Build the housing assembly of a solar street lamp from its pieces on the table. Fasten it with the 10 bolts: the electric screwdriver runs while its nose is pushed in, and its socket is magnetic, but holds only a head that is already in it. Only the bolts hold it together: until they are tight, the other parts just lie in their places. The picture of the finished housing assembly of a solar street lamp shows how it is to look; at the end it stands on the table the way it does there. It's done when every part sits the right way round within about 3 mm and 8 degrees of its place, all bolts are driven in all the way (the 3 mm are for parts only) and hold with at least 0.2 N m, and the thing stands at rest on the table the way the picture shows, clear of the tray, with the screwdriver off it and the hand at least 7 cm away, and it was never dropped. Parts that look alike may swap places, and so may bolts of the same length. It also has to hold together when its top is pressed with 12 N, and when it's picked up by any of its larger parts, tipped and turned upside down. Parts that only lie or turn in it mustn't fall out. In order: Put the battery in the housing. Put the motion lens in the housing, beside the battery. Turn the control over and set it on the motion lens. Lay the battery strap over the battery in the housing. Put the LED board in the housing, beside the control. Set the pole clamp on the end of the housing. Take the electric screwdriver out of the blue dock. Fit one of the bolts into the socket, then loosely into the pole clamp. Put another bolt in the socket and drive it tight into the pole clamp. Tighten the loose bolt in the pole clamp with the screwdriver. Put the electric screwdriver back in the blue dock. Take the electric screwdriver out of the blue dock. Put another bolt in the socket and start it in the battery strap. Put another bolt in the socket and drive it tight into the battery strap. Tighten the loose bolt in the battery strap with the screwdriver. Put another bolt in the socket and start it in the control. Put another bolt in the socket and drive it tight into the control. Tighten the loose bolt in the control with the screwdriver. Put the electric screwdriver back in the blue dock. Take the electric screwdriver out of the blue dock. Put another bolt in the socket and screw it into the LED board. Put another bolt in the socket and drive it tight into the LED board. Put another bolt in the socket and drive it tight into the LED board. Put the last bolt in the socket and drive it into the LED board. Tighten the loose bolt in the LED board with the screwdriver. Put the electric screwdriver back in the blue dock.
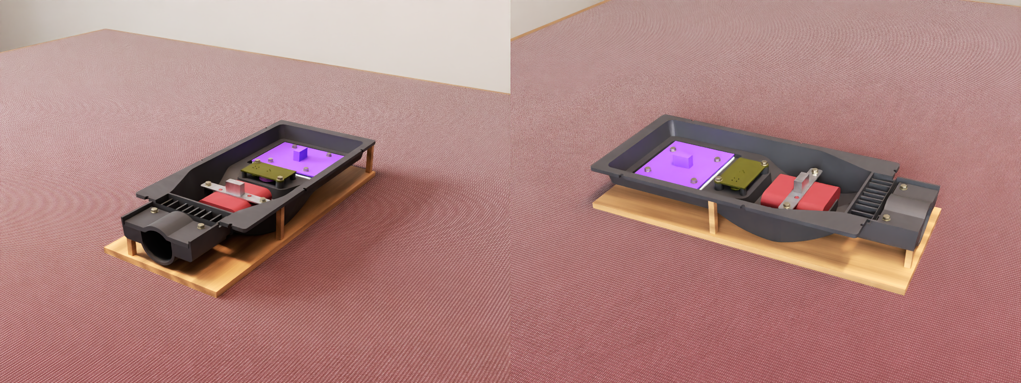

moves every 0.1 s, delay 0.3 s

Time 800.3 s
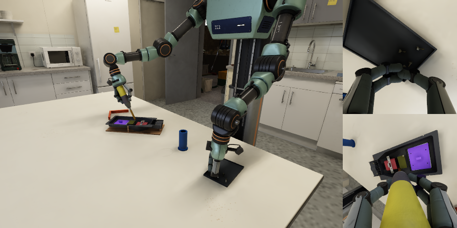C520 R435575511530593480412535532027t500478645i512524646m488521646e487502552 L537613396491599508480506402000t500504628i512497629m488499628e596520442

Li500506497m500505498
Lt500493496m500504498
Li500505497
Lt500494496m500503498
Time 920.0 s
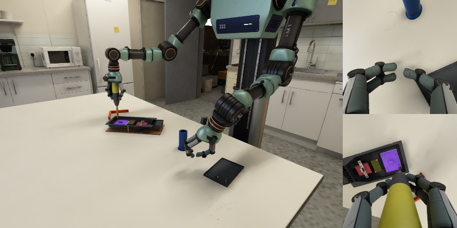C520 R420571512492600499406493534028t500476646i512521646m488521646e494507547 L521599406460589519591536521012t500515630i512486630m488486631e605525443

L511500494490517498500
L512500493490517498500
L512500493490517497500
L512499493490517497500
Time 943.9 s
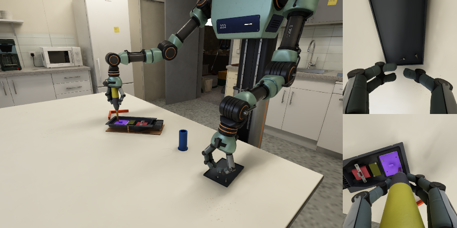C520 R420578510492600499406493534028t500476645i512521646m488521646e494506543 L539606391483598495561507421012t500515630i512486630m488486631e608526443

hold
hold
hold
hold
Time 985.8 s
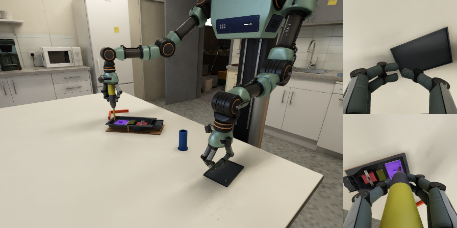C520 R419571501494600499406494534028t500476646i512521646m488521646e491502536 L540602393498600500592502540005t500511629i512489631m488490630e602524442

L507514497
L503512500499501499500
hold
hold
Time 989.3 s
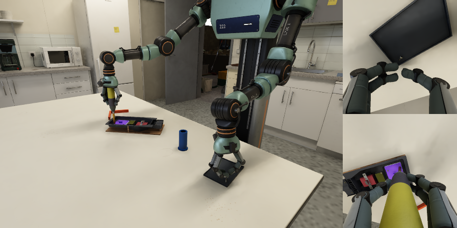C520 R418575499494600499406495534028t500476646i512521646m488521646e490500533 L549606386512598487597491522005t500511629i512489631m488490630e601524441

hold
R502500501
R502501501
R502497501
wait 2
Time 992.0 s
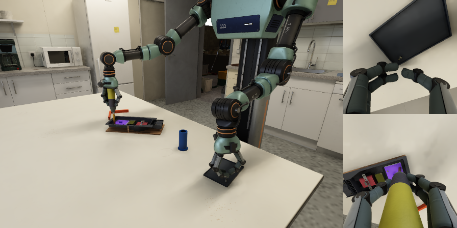C520 R418576499493600499406494534028t500476646i512521646m488521646e490499532 L549606386512598487597491522005t500511629i512489631m488490630e601524441

hold
hold
R502503502
hold
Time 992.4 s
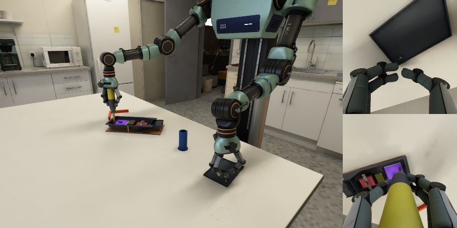C520 R418576498493600499406494534028t500476646i512521646m488521646e490499532 L549606386512598487597491522005t500511629i512489631m488490630e601524441

hold
hold
hold
R502503502
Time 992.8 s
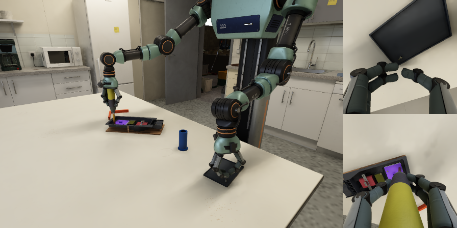C520 R418576498493600499406494534028t500476646i512521646m488521646e490499532 L549606386512598487597491522005t500511629i512489631m488490630e601524441

hold
hold
R502503501
hold
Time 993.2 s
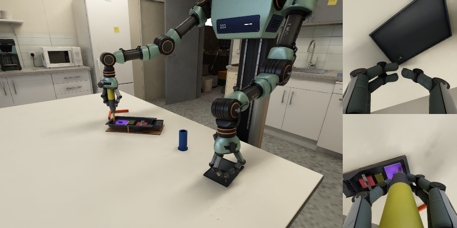C520 R418577498493600499406494534028t500476646i512521646m488521646e490499532 L549606386512598487597491522005t500511629i512489631m488490630e601524441

hold
R503503502
hold
hold
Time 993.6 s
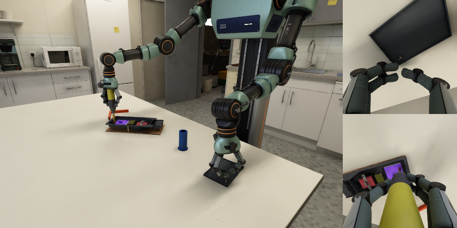C520 R418577498493600499406494534028t500476646i512521646m488521646e490498532 L549606386512598487597491522005t500511629i512489631m488490630e601524441

R502503502
hold
hold
hold
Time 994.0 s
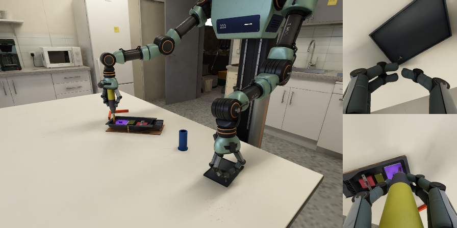C520 R418577498493600499406494534028t500476646i512521646m488521646e490499532 L549606386512598487597491522005t500511629i512489631m488490630e601524441

hold
R502503502
hold
hold
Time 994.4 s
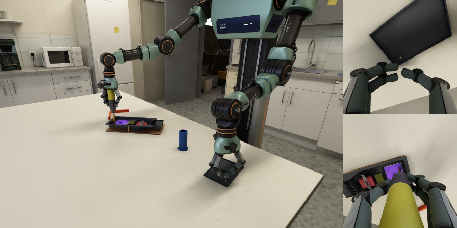C520 R418577498493600499406494534028t500476646i512521646m488521646e490498532 L549606386512598487597491522005t500511629i512489631m488490630e601524441

hold
hold
hold
hold
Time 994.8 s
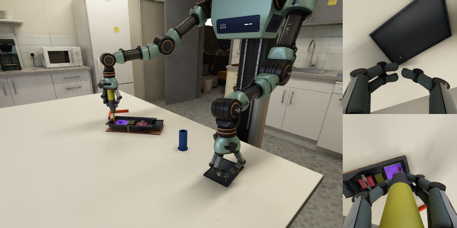C520 R418577498493600499406494534028t500476646i512521646m488521646e490498532 L549606386512598487597491522005t500511629i512489631m488490630e601524441

R503503501
hold
hold
hold
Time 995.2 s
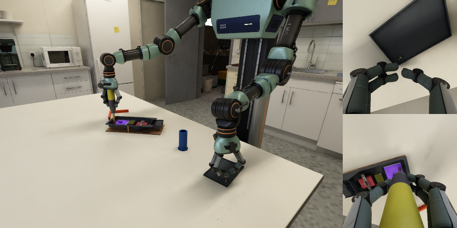C520 R418577499494600499406494534028t500476646i512521646m488521646e490498532 L549606386512598487597491522005t500511629i512489631m488490630e601524441

hold
hold
hold
hold
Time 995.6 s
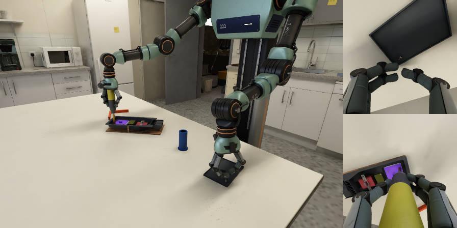C520 R418577498493600499406494534028t500476646i512521646m488521646e490498532 L549606386512598487597491522005t500511629i512489631m488490630e601524441

hold
hold
hold
hold
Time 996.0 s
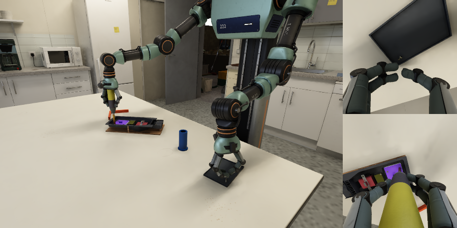C520 R418577498493600499406494534028t500476646i512521646m488521646e490498532 L549606386512598487597491522005t500511629i512489631m488490630e601524441

hold
hold
hold
hold
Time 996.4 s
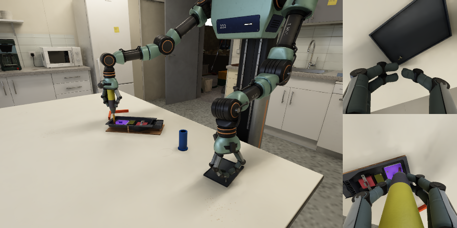C520 R418577498493600499406494534028t500476646i512521646m488521646e490498532 L549606386512598487597491522005t500511629i512489631m488490630e601524441

hold
hold
hold
hold
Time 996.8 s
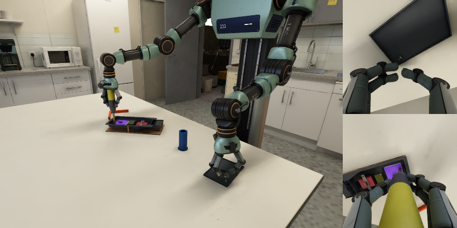C520 R418577498493600499406494534028t500476646i512521646m488521646e490498532 L549606386512598487597491522005t500511629i512489631m488490630e601524441

hold
R503502502 L501501501500499500500
R504500501501500502500 L501508501500497500500
R508499500502500504500t500524490 L501514501500495500500
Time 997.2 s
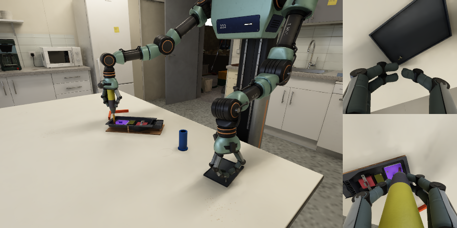C520 R418577498493600499406494534028t500476646i512521646m488521646e490498532 L549606386512598487597491522005t500511629i512489631m488490630e601524441

R513500498504500508500 L501516502500494500500
R518501496505500512500 L501514501500495501500
R521503494506500516500 L501511501
R522505494506500517500 L502507500
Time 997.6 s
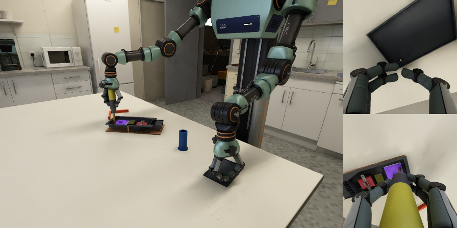C520 R419577498490599501406490534028t500476646i512521646m488521646e492502533 L549610386513598488596491527005t500511629i512489631m488490630e600523440

R521506494506500516500 L501503500
R518505495505500514500 Lt500495500i500504500m500505500
R513503496504500510500
R508499498503500506500 Li500504501
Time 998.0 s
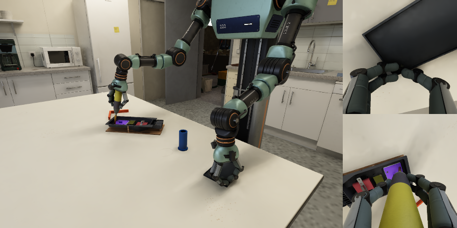C520 R426578496468594509411467532028t500476645i512521646m488521646e506515535 L549614386512599488595492530004t500511629i512490630m488490630e599522439

R503494499 Lt500500499i500500501m500501500
R501491500500500501500 L503500501t500497498i500502499m500502499
L503498501t500497498
L503495500m500502499
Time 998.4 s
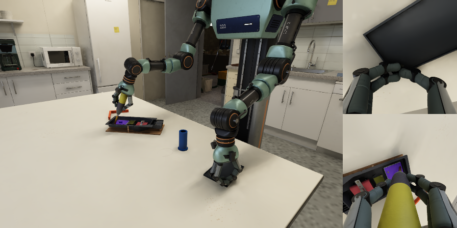C520 R430579495457589514416455530028t500476646i512521646m488521646e517520534 L549614386512599488595492530000t500507629i512494630m488495630e598522439

L502491500t500498499i500502499m500502499
L501488500t500498499i500502499m500503499
L500487501t500497498i500503499
L500489501t500497498m500503498
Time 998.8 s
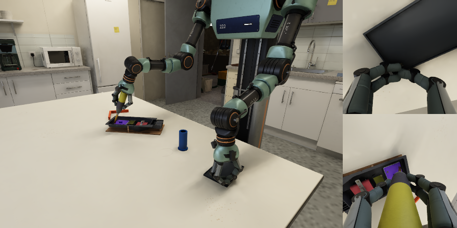C520 R430577494456589513416454530028t500476646i512521646m488521646e517520534 L549613386512599489595492530000t500505628i512494629m488495630e599523439

L501493500t500496498i500503499m500504498
Lt500496498i500503499
R502497500 Lt500495498i500504498m500504498
Lt500495497m500505498
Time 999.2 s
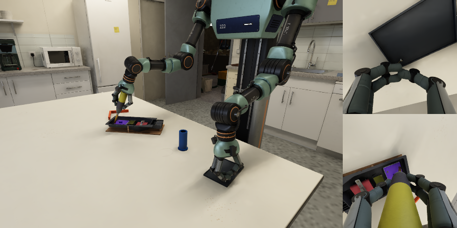C520 R430577495456589513416455530028t500476646i512521646m488521646e517520534 L549609386512599488595492530000t500505628i512496629m488496630e600523440

Lt500495497i500504498
Lt500494496i500505497m500506497
hold
Li500505498
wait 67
Lt500494497
L501499501500496501500t500499498i500500498m500501498
L502498501500491502500t500509501i500491500m500491500
L503498502501486502500t500515502i500486501m500484501
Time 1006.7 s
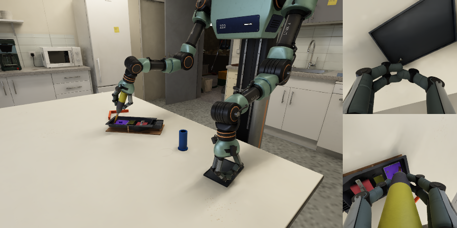C520 R430577494456589513416455530028t500476646i512521646m488521646e517520534 L549608386512599489595492530000t500503628i512497629m488497630e600523440

L503498503502483503500t500515503i500486502
L503498503502481503500t500510501i500490501m500490501
L503498503502481504500t500505500
Ri500480493 L503499503502481503500
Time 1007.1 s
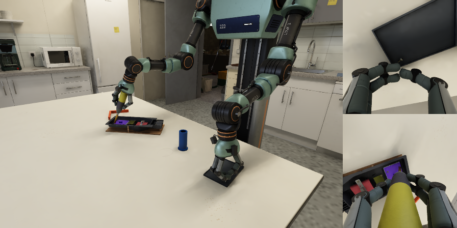C520 R430577494456589513416455530028t500476646i512521646m488521646e517520534 L549608386512599490591493540003t500511628i512490629m488490630e601523440

L503499503502481503500m500499500
L502498502502480503500
L503498503502480502500
L503498503503481502500
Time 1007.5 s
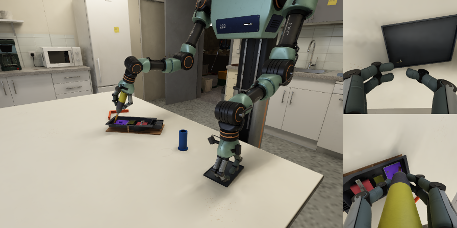C520 R430577494456589513416455530028t500476646i512521646m488521646e517520534 L550608388509599496578495563023t500521629i512481630m488481631e603524439

L503498503503481502500
L503498502503480502500
L503498503503480501500
L503499502503481501500
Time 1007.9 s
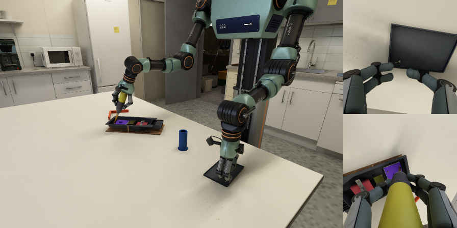C520 R430577494456589513416455530028t500476645i512521646m488521646e517520534 L550608389507600502558494581024t500521629i512480630m488480631e604524438

L502499503503481501500
L502498503503481501500
L503498503503481500500
L503498502503482500500
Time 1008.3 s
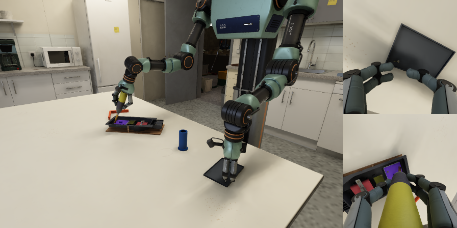C520 R430577494456589513416454530028t500476645i512521646m488521646e517520534 L550607390504600508533491594024t500521629i512480630m488480631e605524436

L502499502503485500500
L501502502502490500500
L501507501501494500500
Rm500484495 L501511501
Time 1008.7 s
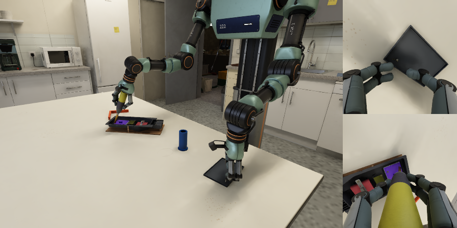C520 R430577494456589513416455530028t500476645i512521646m488521646e517520534 L550607391501599513507487599024t500521629i512480630m488480631e607524435

L502512501
L502509503
L501505506
Rm500483494 L500501510
